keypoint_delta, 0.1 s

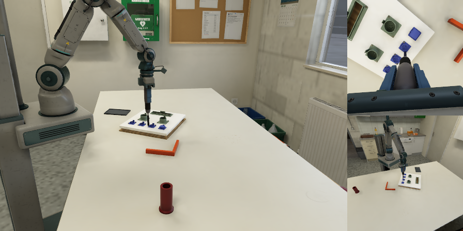R -125 383 1285, 2 100 0, 35 0 -94, 34. Base. Camera 569, 1 34 94, 100 -2 0

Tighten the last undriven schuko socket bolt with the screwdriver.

R500501500509500467491500533
